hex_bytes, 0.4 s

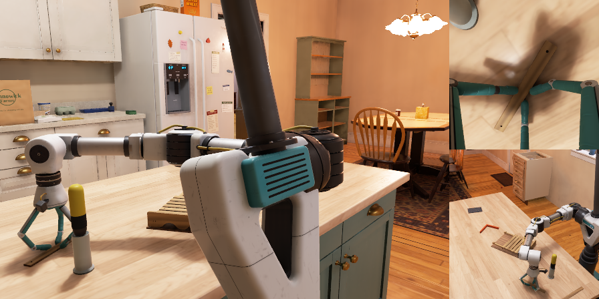R -464 467 876, 0 100 0, -95 0 31, 25, tips 0 -19 166, 15 10 166, -15 10 166. Base. Camera 446, 0 20 98, 100 1 0

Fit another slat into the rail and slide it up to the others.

8097FE6C5800800800F378008008007F180E7FF82380D7FE800800800
